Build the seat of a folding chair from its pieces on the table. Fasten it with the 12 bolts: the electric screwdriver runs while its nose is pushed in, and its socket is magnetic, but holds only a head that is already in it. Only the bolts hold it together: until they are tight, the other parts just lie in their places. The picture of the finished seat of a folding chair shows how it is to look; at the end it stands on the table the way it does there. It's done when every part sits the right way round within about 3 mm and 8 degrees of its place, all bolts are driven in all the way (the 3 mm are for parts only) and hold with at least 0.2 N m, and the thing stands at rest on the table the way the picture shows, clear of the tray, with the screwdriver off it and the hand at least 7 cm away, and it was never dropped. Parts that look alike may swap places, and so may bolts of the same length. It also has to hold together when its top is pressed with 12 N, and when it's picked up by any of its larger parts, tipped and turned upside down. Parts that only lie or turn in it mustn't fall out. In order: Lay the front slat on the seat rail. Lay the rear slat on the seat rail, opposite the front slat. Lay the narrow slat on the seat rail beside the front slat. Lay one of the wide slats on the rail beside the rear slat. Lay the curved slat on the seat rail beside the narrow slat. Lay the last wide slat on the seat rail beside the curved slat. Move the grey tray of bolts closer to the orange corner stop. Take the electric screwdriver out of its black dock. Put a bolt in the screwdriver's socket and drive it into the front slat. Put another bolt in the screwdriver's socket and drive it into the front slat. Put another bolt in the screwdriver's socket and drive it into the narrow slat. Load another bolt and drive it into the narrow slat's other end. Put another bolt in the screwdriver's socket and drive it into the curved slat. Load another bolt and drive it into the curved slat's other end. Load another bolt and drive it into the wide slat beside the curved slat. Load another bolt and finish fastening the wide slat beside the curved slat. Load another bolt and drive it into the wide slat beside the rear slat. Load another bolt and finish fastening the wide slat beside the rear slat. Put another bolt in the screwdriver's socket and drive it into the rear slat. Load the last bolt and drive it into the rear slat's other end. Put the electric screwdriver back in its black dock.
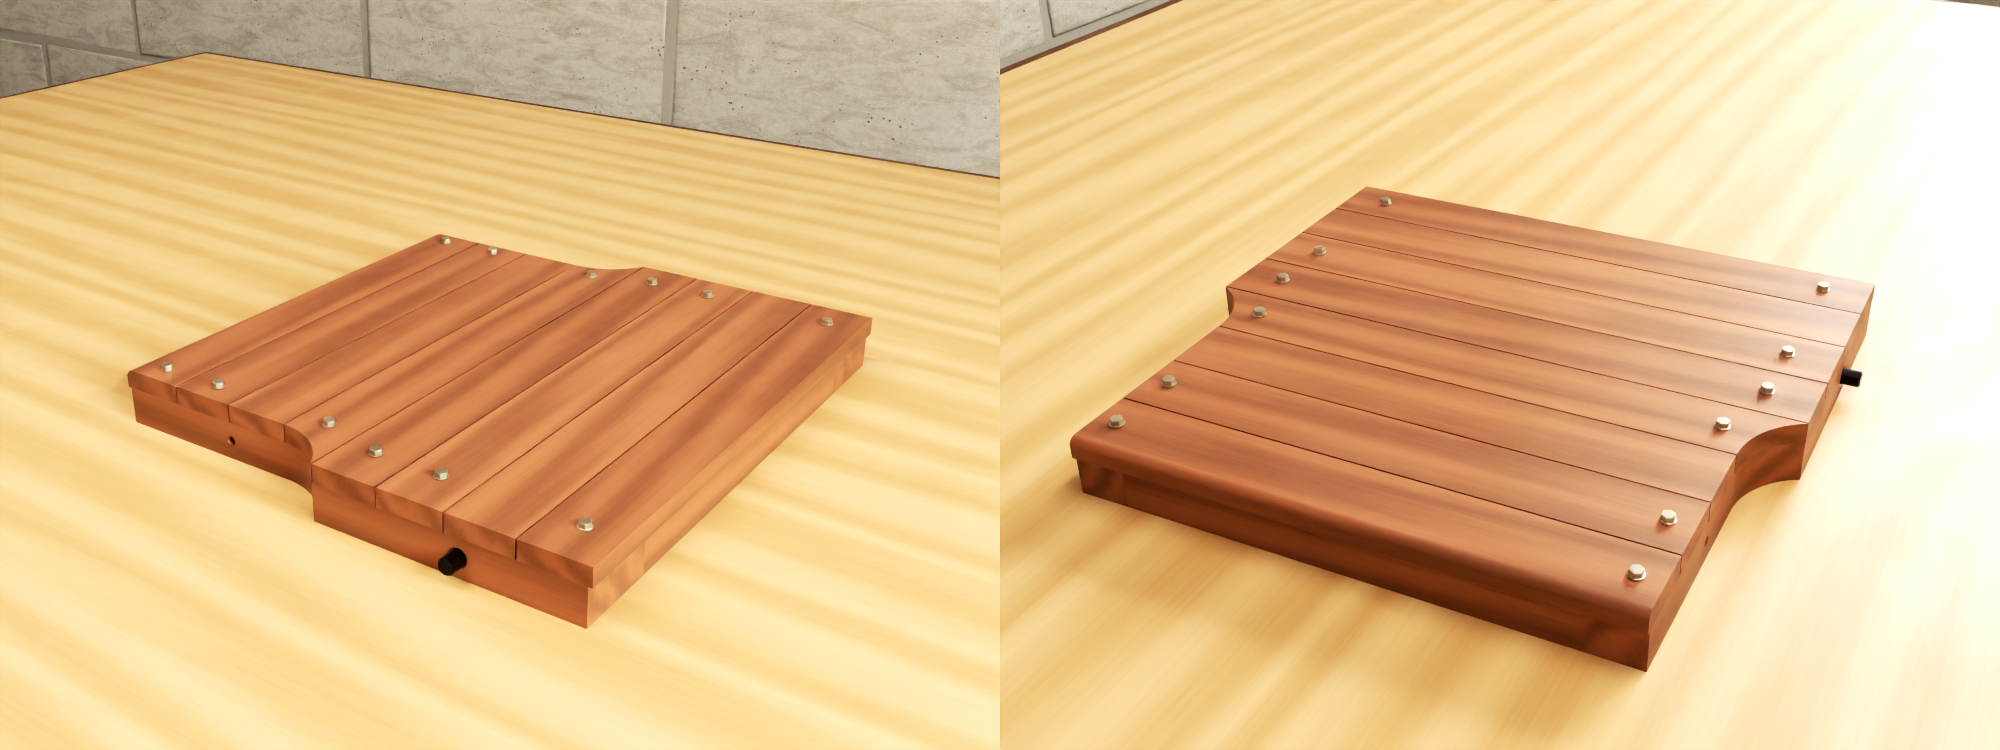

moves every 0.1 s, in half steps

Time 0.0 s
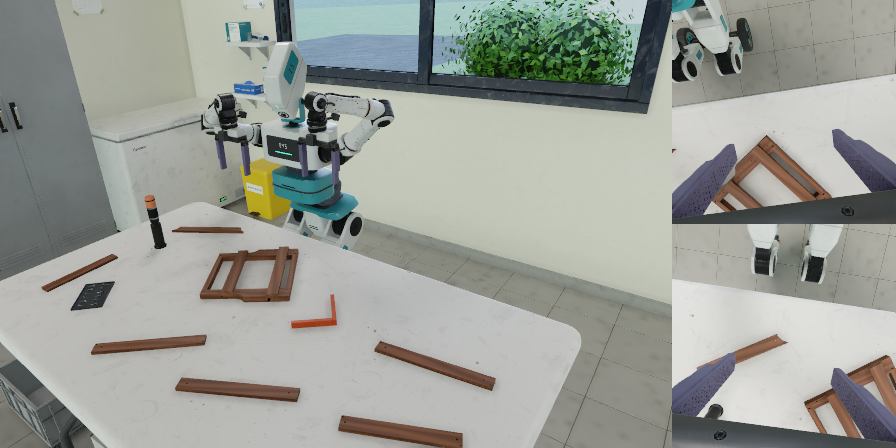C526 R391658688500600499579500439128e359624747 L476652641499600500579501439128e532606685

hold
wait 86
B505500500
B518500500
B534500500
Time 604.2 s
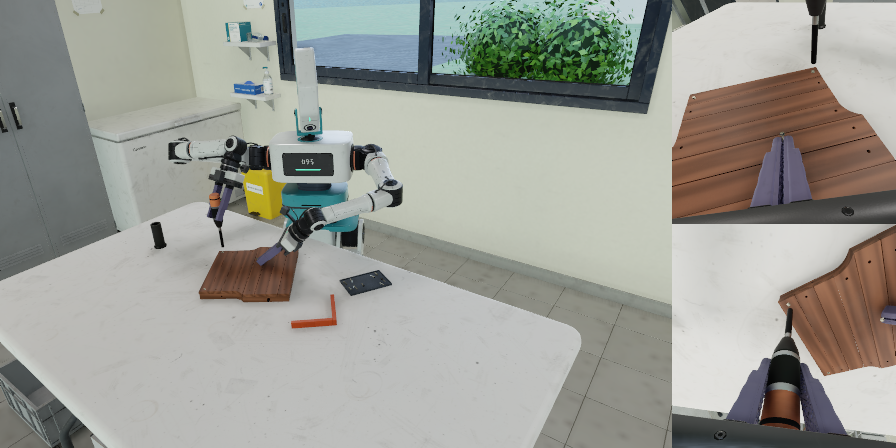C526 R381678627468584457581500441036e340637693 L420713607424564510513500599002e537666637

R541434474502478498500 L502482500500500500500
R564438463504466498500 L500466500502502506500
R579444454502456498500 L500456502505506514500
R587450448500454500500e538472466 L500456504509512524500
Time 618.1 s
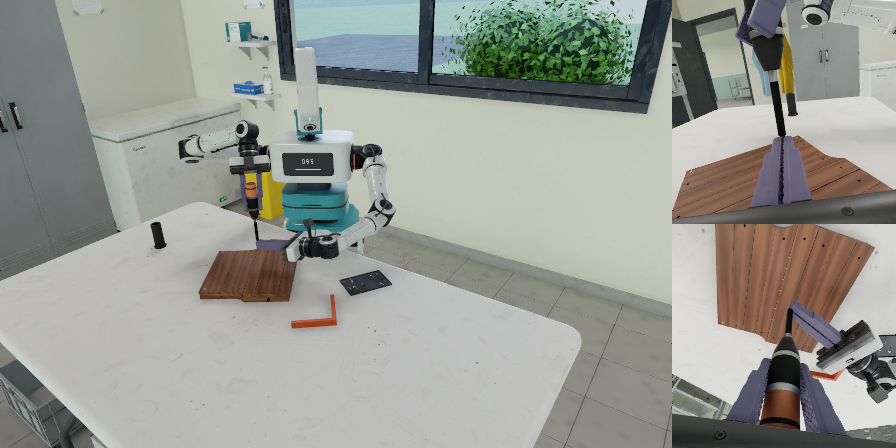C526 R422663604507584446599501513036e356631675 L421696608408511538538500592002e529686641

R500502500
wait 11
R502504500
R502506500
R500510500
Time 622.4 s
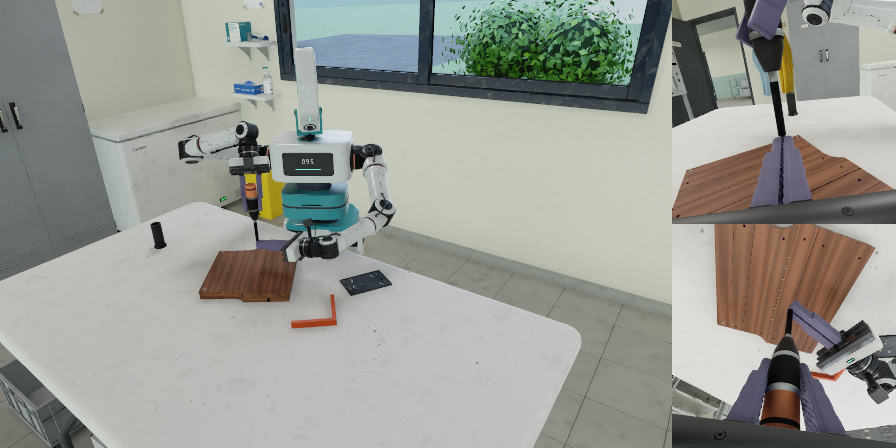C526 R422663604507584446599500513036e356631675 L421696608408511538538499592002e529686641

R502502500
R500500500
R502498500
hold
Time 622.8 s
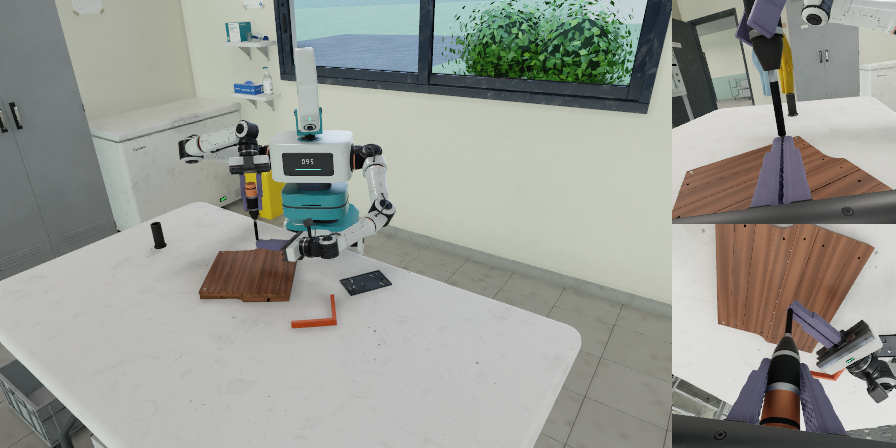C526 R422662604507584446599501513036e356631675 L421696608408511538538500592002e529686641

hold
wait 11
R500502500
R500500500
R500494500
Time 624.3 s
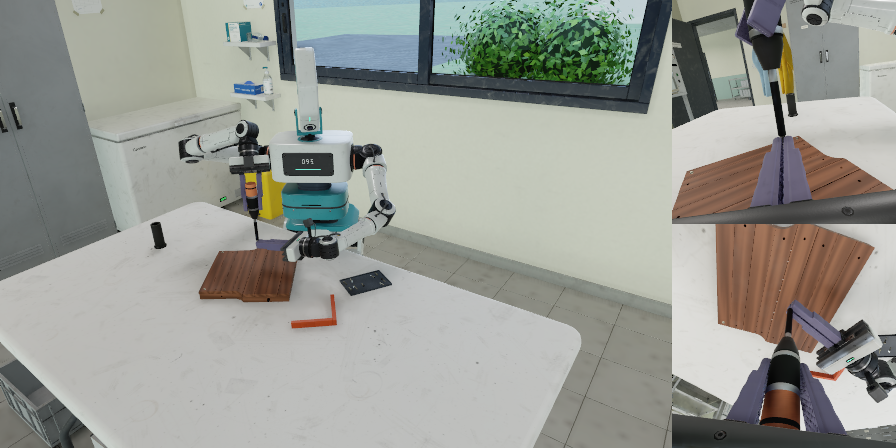C526 R422662604507584446599500513036e356631675 L421696608408511538538499592002e529686641

R500488502
R500486502
R500488500
R500490500
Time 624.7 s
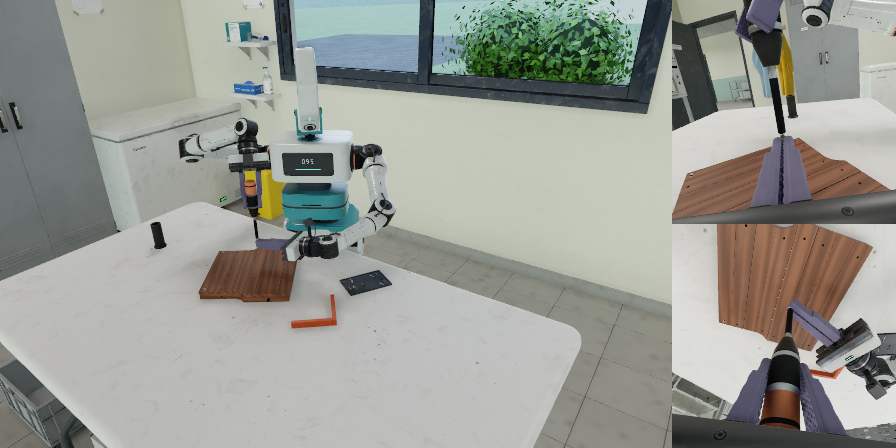C526 R422660604507584446599500513036e357630675 L421695608408510538538500592002e529686641

hold
hold
hold
hold
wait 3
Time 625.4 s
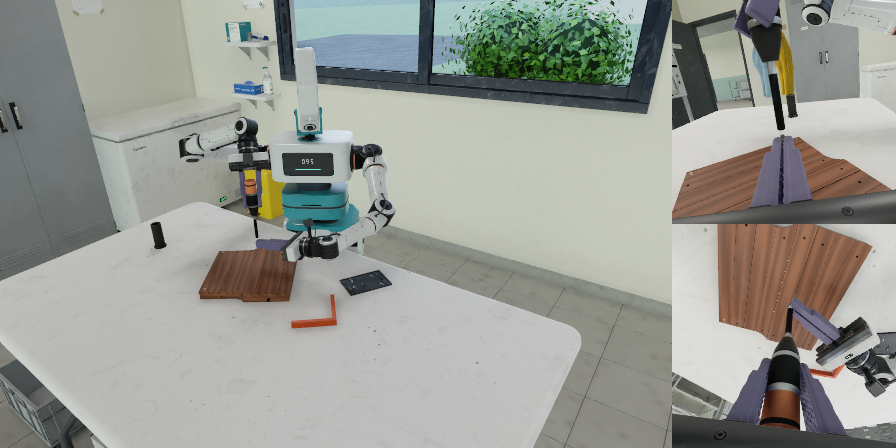C526 R422660604507584446599500513036e357630675 L421695608408510538538499592002e529686641

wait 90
L500500502500500502500
L498500502502500504500
L498500500504500508500
L498500500505500512500
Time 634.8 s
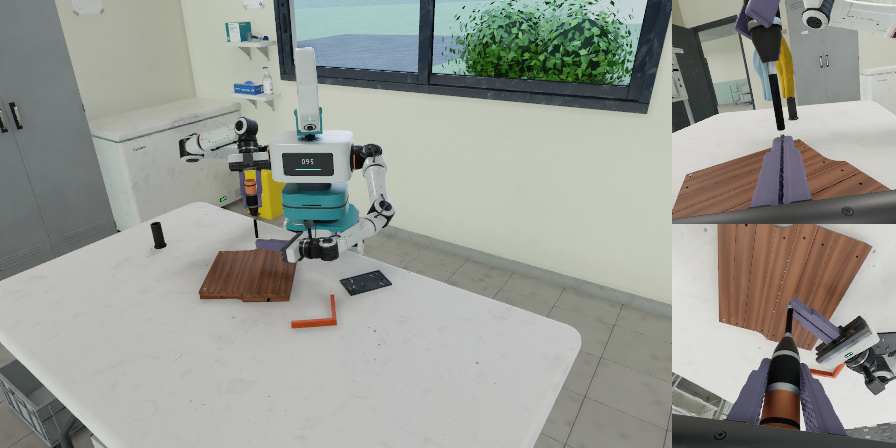C526 R422660604507584446599500513036e357630675 L420695608408507538538500592002e528687641

L498500502505500512500
L498500502504502508500
L500500500502500504500
hold
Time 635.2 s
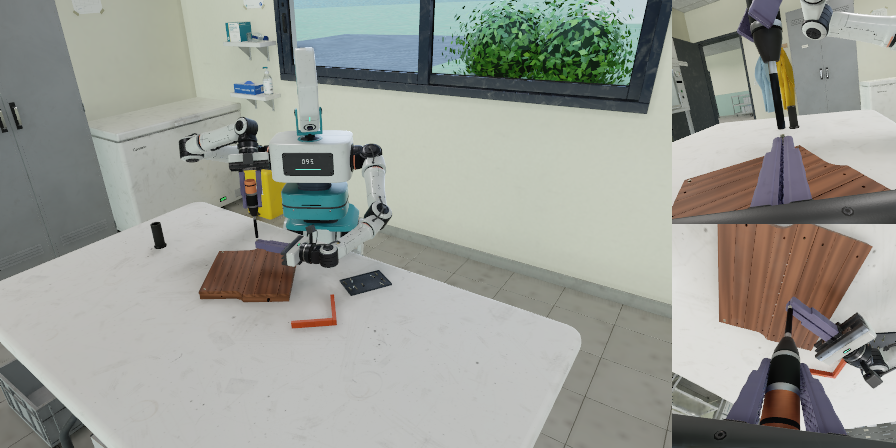C526 R422660604507584446599500513036e357630675 L420695608408500539539499592002e526690642

hold
hold
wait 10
R500502502
R500506502
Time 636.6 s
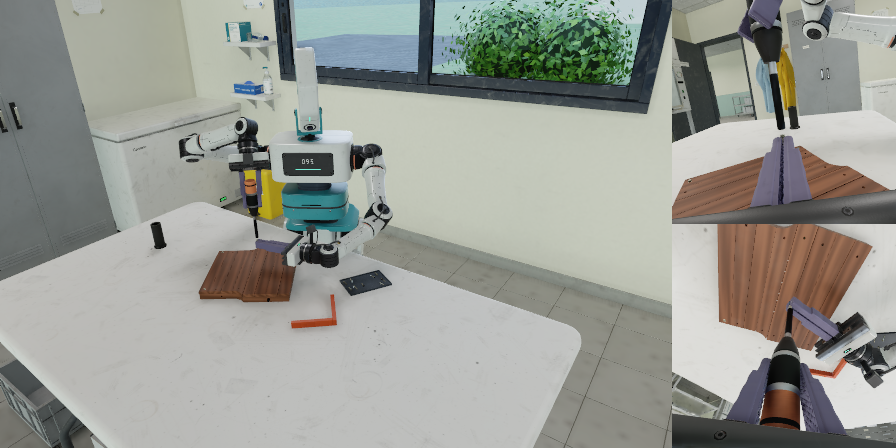C526 R422660604507584446599500513036e357630675 L420695608408499538538499592002e527690643

R500510500
R500512500
R500512500
R500512500
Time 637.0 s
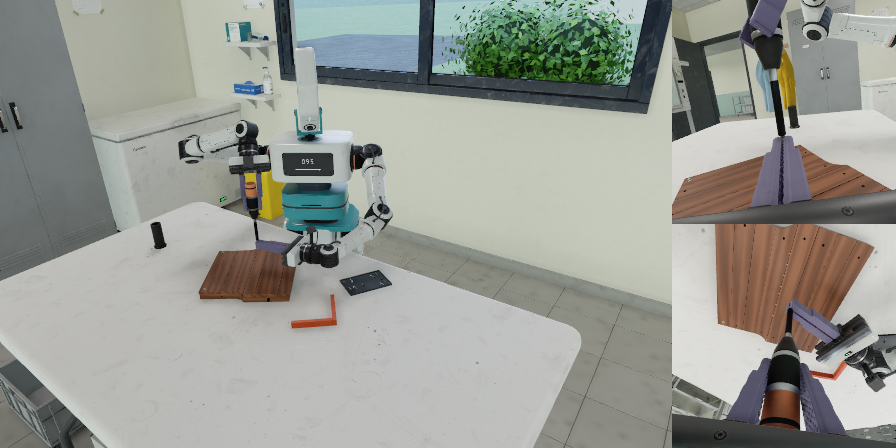C526 R422663604507584446599500513036e356631675 L420696608408500538538499592002e527690643

R502512500
R502510500
R502508500
hold
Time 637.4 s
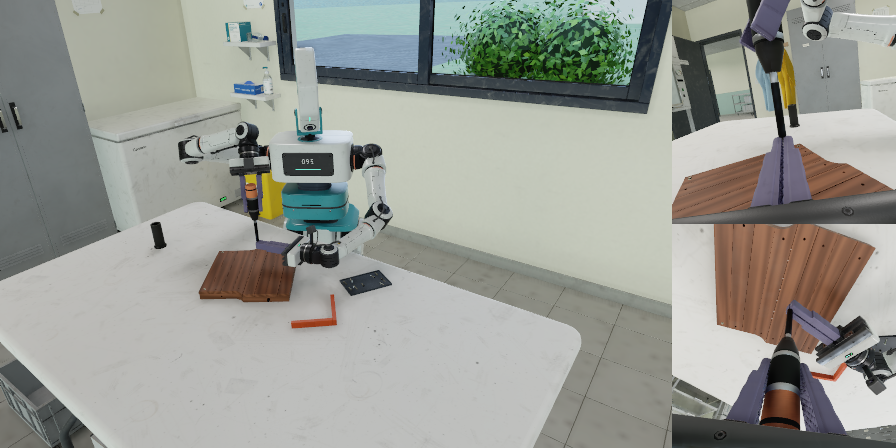C526 R422664604507584446599500513036e356632675 L420696608408500538538499592001e527690642

R502504500
R502500500
R500498500
R500498500
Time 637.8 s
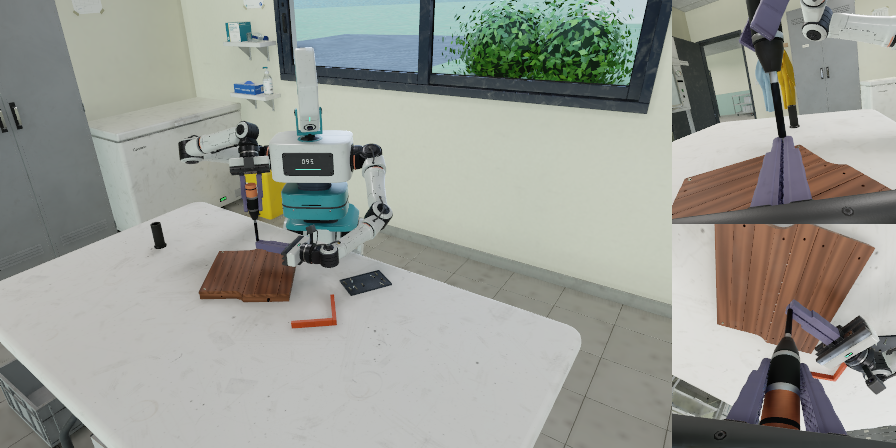C526 R422663604507584446599500513036e356631675 L420696608408500538538499592002e527690642

hold
R502500500
hold
hold
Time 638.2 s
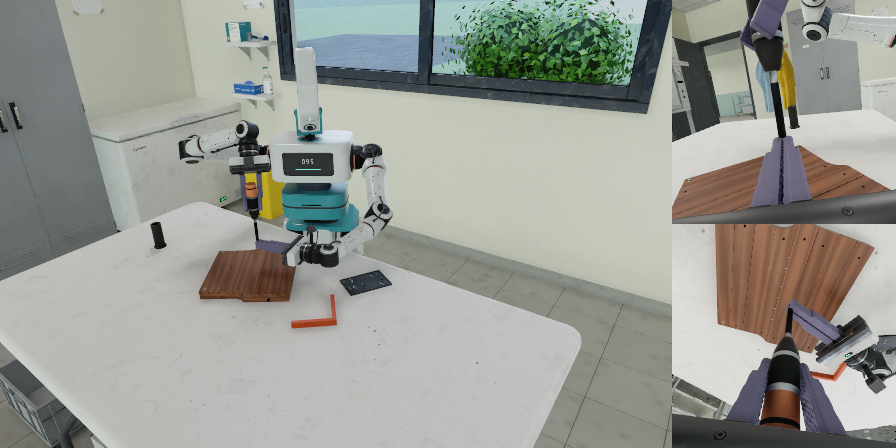C526 R422663604507584446599501513036e356631675 L420696608408500538538499592002e527690642

R500502500
hold
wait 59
L500498502500500500515
L500498502500500500512
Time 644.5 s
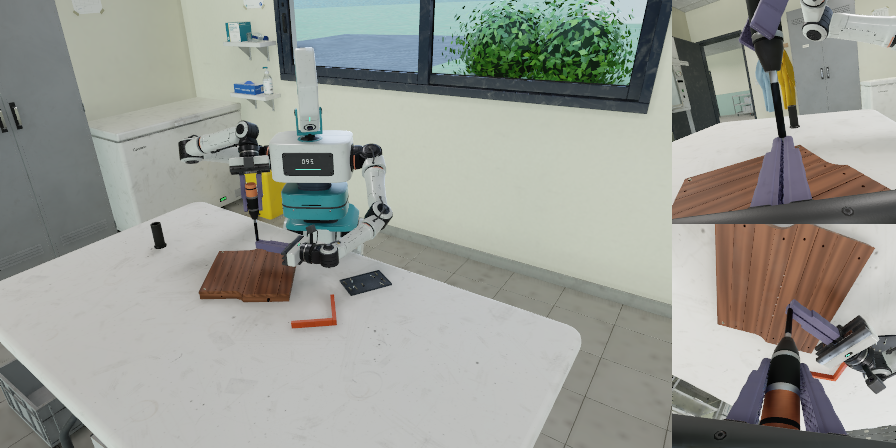C526 R422663604507584447599500513036e356631675 L420696608408500538538499592002e527690642

hold
hold
L500504500
hold
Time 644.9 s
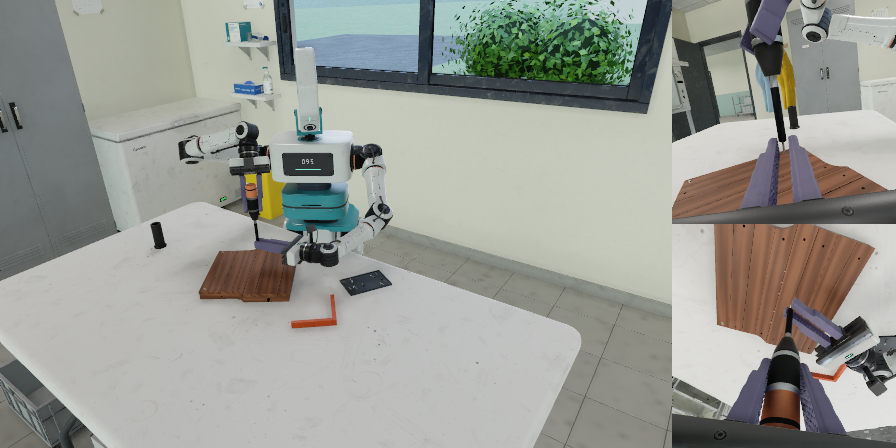C526 R422664603507584447599500513036e356631675 L420695608408500538538500592014e527690642

L504504498
L510502495
L521502489
L533500486502500498500
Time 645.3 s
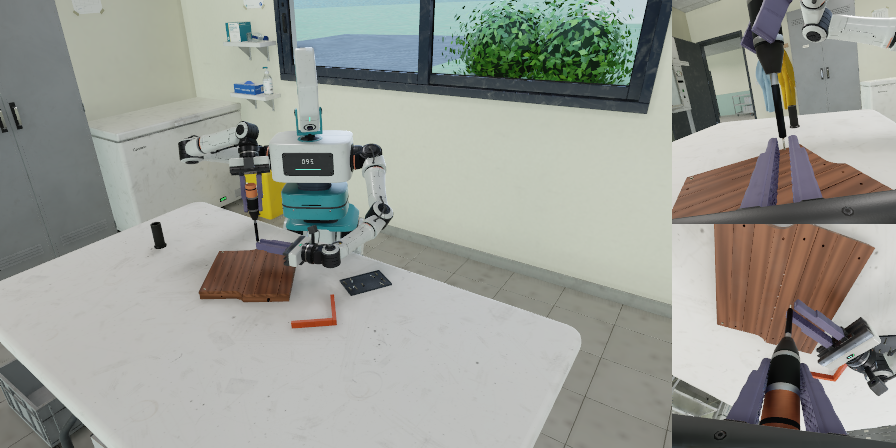C526 R422663603507584446599500513036e356631675 L422696607408500538538499592014e527690642

R496498496500502500500 L543502484506500492496
R489500485500506500500 L551506483511500483500
R474506469500512500500 L555510481515498475500
R455510448502520500500 L553510483522496467500
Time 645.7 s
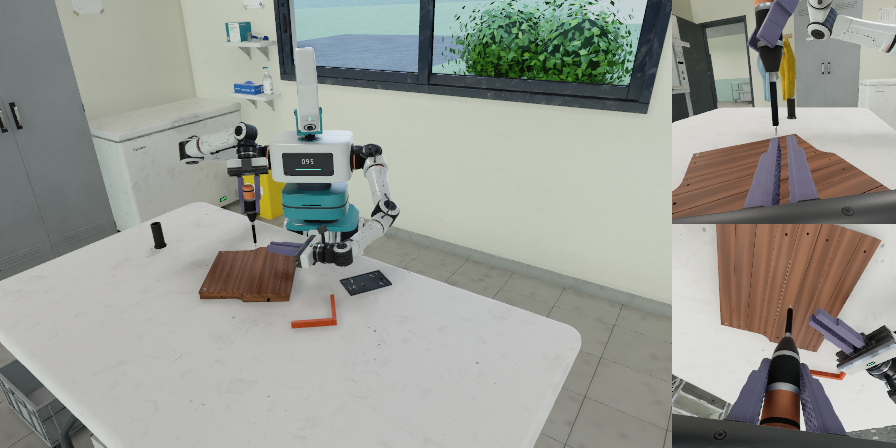C526 R419664600504584446600500508036e357632674 L433697603408508538537488592010e534686641

R439514433502526500500 L551512487526494459500
R432518424500530500500 L549512487528492455500
R430518418498532500500 L551510487528490455500
R428518416498534500500 L551510487528488455500
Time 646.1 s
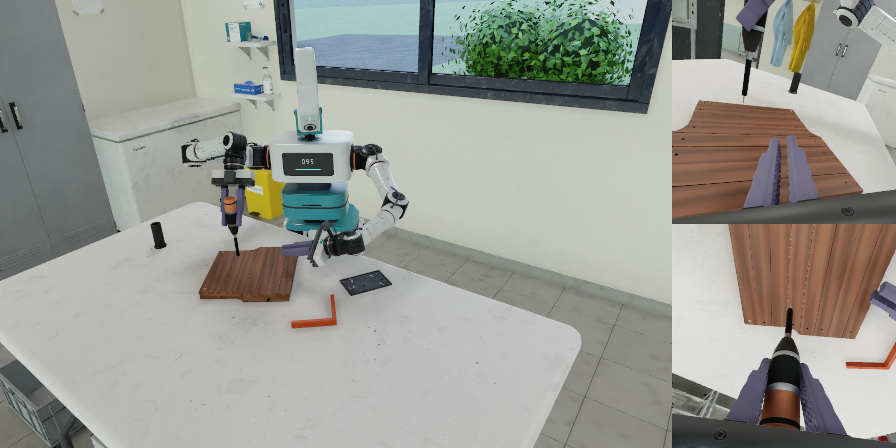C526 R405668584493585448599500487036e360634670 L444699600411529536523459588010e542678640

R432520420496532502500 L551510485526484455500
R438522429496530502500 L551510485526482455500
R451524443496524502500 L551510487526480455500
R468528462498516502500 L551512487524476457500
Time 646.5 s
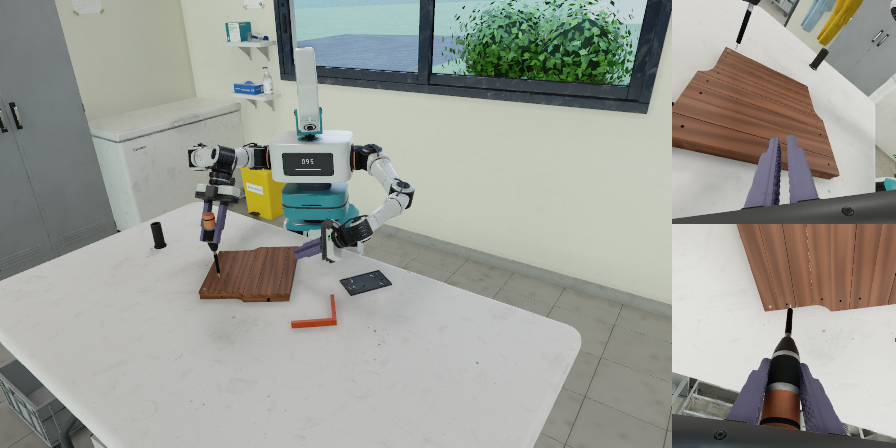C526 R391674568481584450594500465036e368636665 L455702597420551533494438579010e547668639

R483528479498508500500 L551510487522474457500
R494522492 L553508487520472457500e514450501
R498512500 L553508487520472457500
R502502502 L555510487518470459500
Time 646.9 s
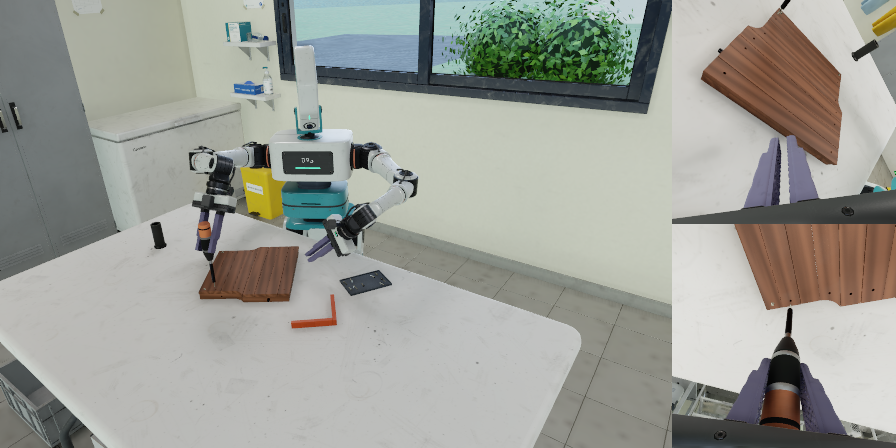C526 R389678565479584449592500462036e368638663 L466704594433569528458434563010e550658640

R502502502 L555510487516466461500
L555506485514464461500
L553506485512464461500
L551508485510462462500
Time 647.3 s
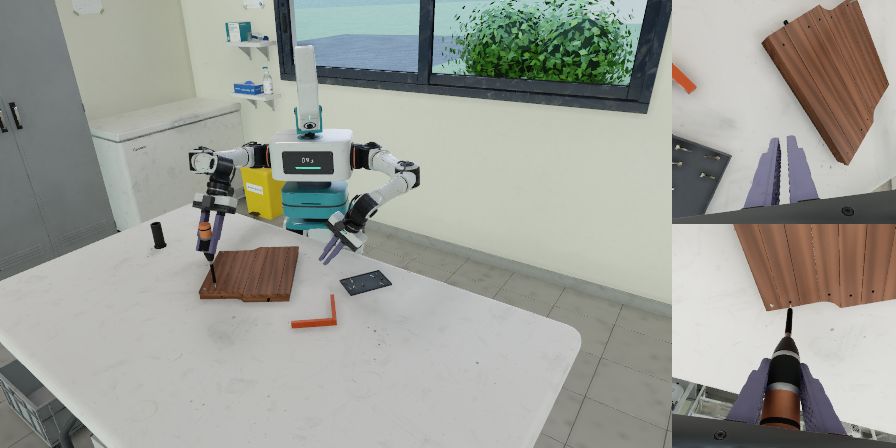C526 R389679565479584450592500462036e368638664 L478706591450584521426446540010e552651640

L553508485508460462500
L555506483506458464500
L553504483504458464500
L555504483502458466500e494466508
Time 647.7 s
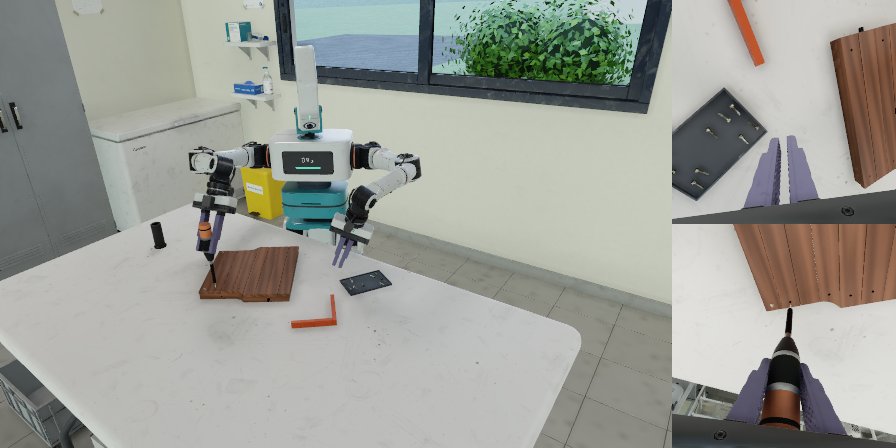C526 R389679565479584450593500462036e368638664 L490708587469594513406468511010e552644641

Re504500502 L555504485500458468500
L557502485498456468500
L551502485495460472500
L543504488495466476500
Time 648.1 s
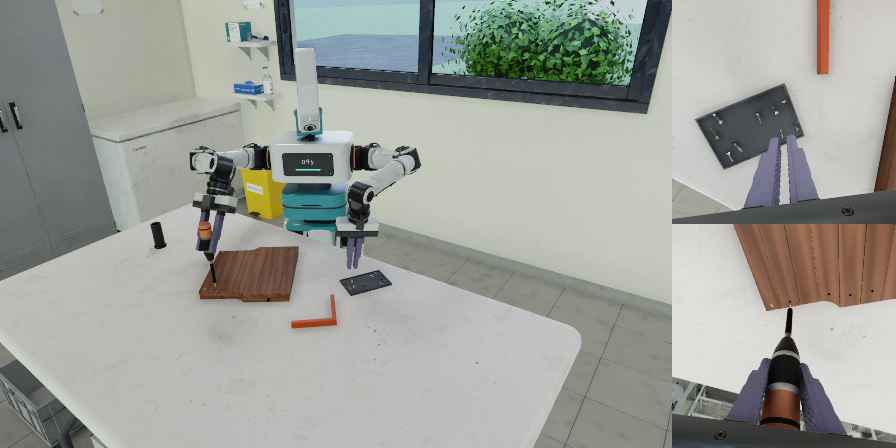C526 R389679565480584450593500462036e368638664 L502708584489599505402490480010e551638643

L535502490495472482500
L524500493495482486500
L514500497496490492500
hold
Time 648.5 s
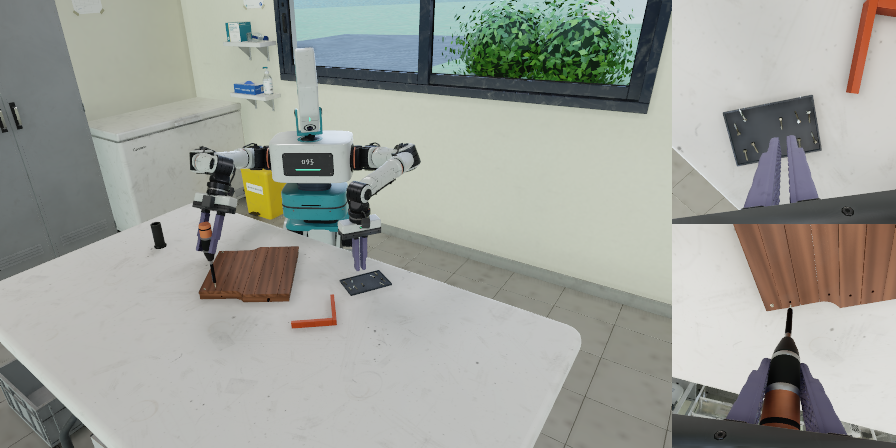C526 R389679565480584450593500462036e368638664 L507709582500600501406500466010e551636643

hold
L500500500
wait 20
L500508498
R500500502 L502526496
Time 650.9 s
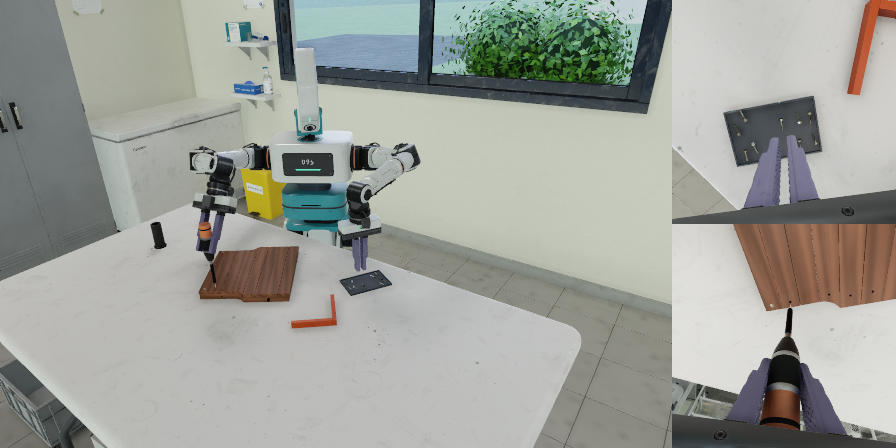C526 R389679565480584450593500462036e368638664 L507709582500600501406500465010e551636643

R500504502 L502544492500502500500
R498508502 L505548490500504500500
R500510502 L504542492
R500508502 L502530496
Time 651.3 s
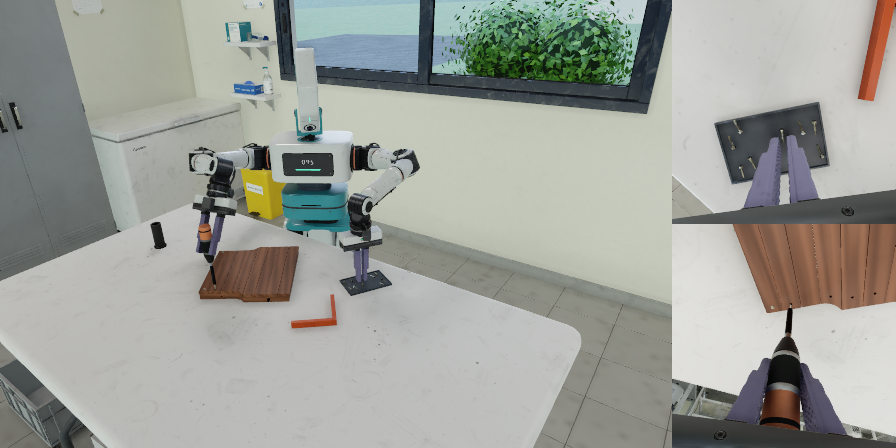C526 R389681566479584450593500462036e367639664 L508719580500600501406500467010e550641641

R502506500 L500520500
R500506500 L498514502
R500504502 L500510502
hold
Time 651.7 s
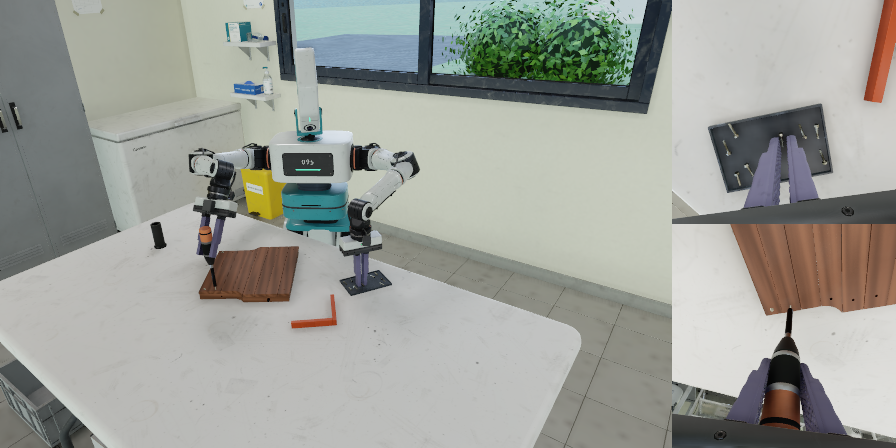C526 R389683566480584450593500462036e367640664 L508722580500600501406500467010e550642641

hold
hold
R500498500
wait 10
R500500500 L502504500
R500504502 L504504500500500500497
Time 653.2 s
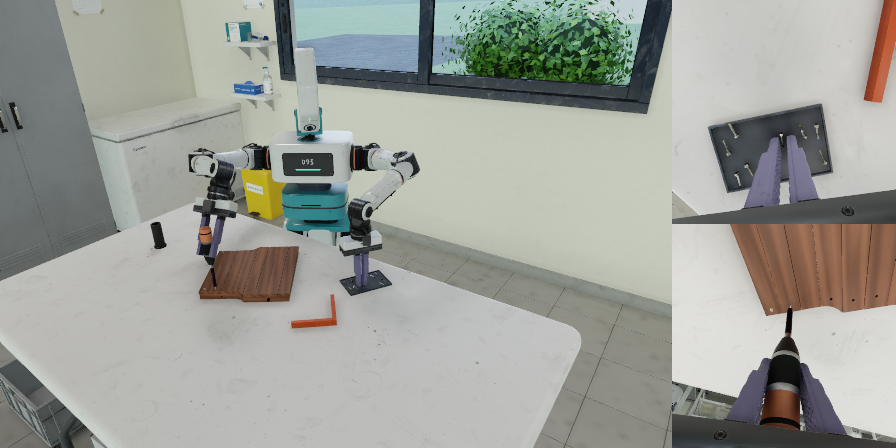C526 R389683566480584450593500462036e367640664 L508722580500600501406500467009e550642641

R500506502
R500506500 L504504500502500500497
R500504500 L498504498500500502497
R500504500 L498504498500500500500
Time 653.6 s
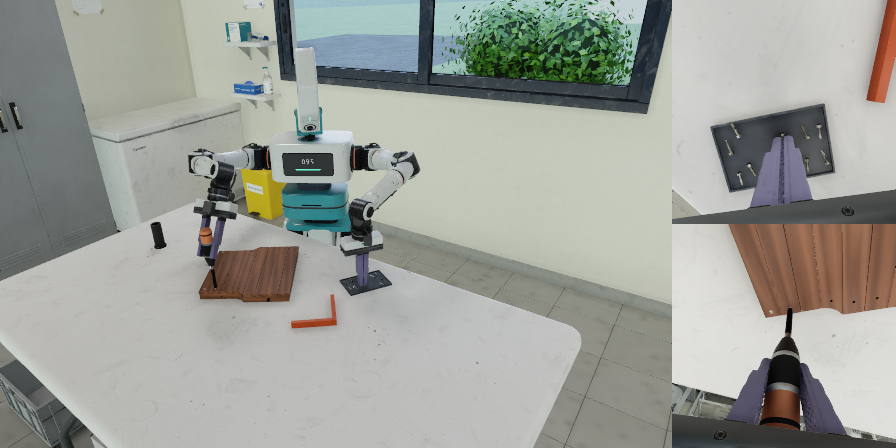C526 R389684566480584450593500462036e366640664 L509722580499600501406500467002e550643641

R500508500
hold
R500508500
R500508500
hold
